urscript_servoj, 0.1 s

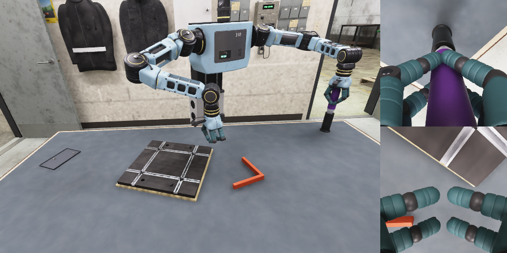R joints 48 73 -77 124 -113 72 61, 350 -264 87, -1 5 -100, -99 15 2, 6, tips 19 -11 109, 19 11 109, -19 11 109, -19 -11 109. L joints 67 67 -76 94 80 -87 38, 470 377 164, -5 3 -100, -98 -20 4, 0, tips 21 5 128, 19 -9 129, -19 -9 130, -19 14 131. Torso joints 739. Base. Camera 957 -686 548, -79 41 -46, 48 87 -5
servoj([0.8363, 1.2798, -1.3361, 2.1593, -1.9734, 1.2590, 1.0591]) # right
rq_move(241) # right
set_thumb([0.019, -0.011, 0.109]) # right
set_index([0.019, 0.011, 0.109]) # right
set_middle([-0.019, 0.011, 0.109]) # right
set_ring([-0.019, -0.011, 0.109]) # right
servoj([1.1777, 1.1714, -1.3248, 1.6420, 1.3985, -1.5177, 0.6635]) # left
rq_move(255) # left
set_thumb([0.021, 0.005, 0.128]) # left
set_index([0.019, -0.009, 0.129]) # left
set_middle([-0.019, -0.009, 0.130]) # left
set_ring([-0.019, 0.014, 0.131]) # left
set_torso([0.739])
set_base([0.000, 0.000, 0.0000])

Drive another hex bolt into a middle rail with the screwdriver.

servoj([0.8361, 1.2808, -1.3362, 2.1597, -1.9734, 1.2585, 1.0588]) # right
set_middle([-0.019, 0.010, 0.109]) # right
servoj([1.1756, 1.1710, -1.3253, 1.6438, 1.3959, -1.5153, 0.6652]) # left
set_thumb([0.019, -0.003, 0.124]) # left
set_index([0.019, 0.009, 0.119]) # left
set_middle([-0.019, 0.011, 0.118]) # left
set_ring([-0.019, -0.011, 0.119]) # left
